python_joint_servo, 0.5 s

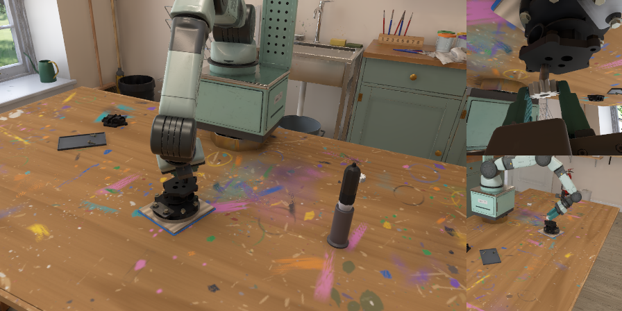R joints -13 66 3 75 -11 85 -21, 422 48 111, -64 -33 -70, 61 -77 -19, 36. Camera 1057 463 545, -80 -37 -47, -43 90 3
arm.servo_j([-0.235, 1.155, 0.049, 1.302, -0.195, 1.480, -0.374])
arm.gripper.move(0.036)

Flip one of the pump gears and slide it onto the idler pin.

arm.servo_j([-0.316, 1.128, -0.009, 1.369, -0.236, 1.397, -0.232])
arm.gripper.move(0.026)
